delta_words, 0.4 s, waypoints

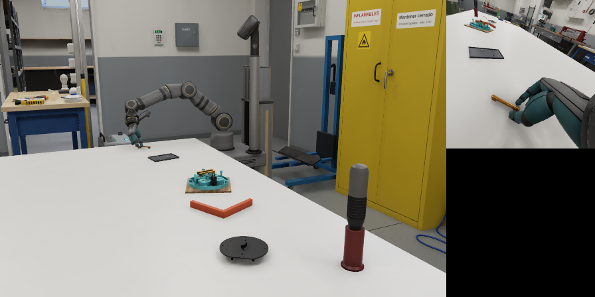R -402 436 1887, 42 90 -12, -30 2 -95, 7, tips 13 25 104, 13 53 105, 5 37 62. Base. Camera 448, 0 23 97, 100 1 0

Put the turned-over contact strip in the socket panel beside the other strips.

R right 0 close 5t499505500i500497500m500500500
